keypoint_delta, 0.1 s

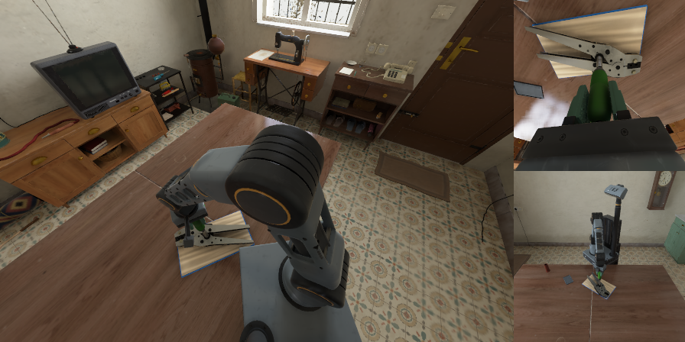R -211 575 233, 0 100 0, -89 0 -45, 31. Base. Camera 779, 0 78 62, 100 0 0

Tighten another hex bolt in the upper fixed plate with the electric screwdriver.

R501496499472500486527500514 B500500500
